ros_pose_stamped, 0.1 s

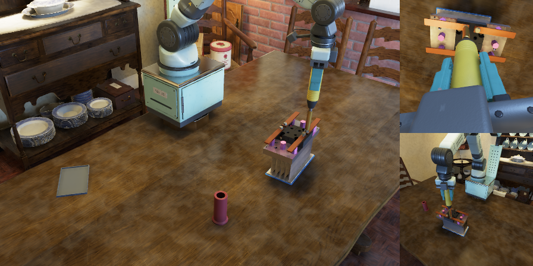R 530 29 333, 0 0 -100, 45 -89 0, 36. Camera 1024 -1010 877, -57 61 -55, 73 68 0
pose: {position: {x: 0.5297, y: 0.0289, z: 0.3333}, orientation: {x: -0.973, y: -0.231, z: 0.001, w: 0.001}}
gripper: {position: 0.0355}

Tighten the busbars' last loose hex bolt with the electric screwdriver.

pose: {position: {x: 0.5322, y: 0.0175, z: 0.3487}, orientation: {x: -0.973, y: -0.231, z: 0.001, w: 0.001}}
gripper: {position: 0.0255}
